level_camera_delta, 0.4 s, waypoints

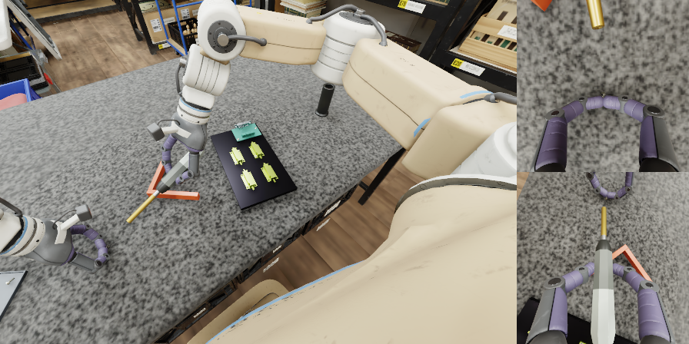R -187 391 297, -42 86 -28, -73 -14 66, 20, tips 0 -18 145, 0 19 146. L -337 486 160, 23 96 19, 60 1 -80, 0, tips 0 7 130, 0 -6 130. Base. Head -37 52. Camera 488, 0 79 61, 100 0 0

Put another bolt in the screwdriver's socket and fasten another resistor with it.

R480537463486521494485t500533480i500455471 L500500500500500500500t500492495i500512492 B500500500
